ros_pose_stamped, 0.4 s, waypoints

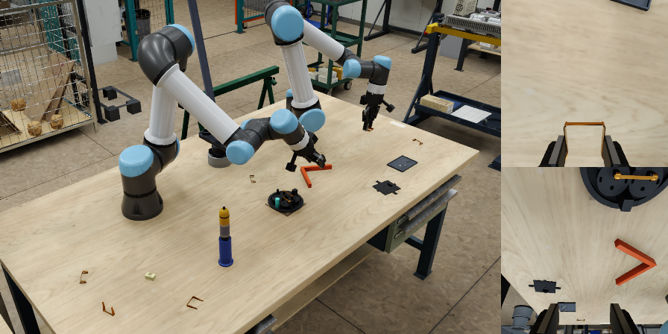R 461 55 183, -1 63 -78, -100 0 1, 48. L 331 575 103, 0 -15 -99, 16 -98 15, 34. Camera 1393 -1133 1067, -62 59 -52, 69 73 0
right_pose: {position: {x: 0.4610, y: 0.0551, z: 0.1834}, orientation: {x: -0.666, y: 0.667, z: 0.238, w: 0.233}}
right_gripper: {position: 0.0485}
left_pose: {position: {x: 0.3314, y: 0.5753, z: 0.1029}, orientation: {x: 0.994, y: 0.080, z: -0.008, w: 0.075}}
left_gripper: {position: 0.0345}

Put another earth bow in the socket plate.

right_pose: {position: {x: 0.4660, y: 0.0907, z: 0.1643}, orientation: {x: -0.658, y: 0.654, z: 0.268, w: 0.261}}
left_pose: {position: {x: 0.3601, y: 0.4826, z: 0.1093}, orientation: {x: 0.984, y: -0.103, z: 0.014, w: 0.145}}
left_gripper: {position: 0.0307}
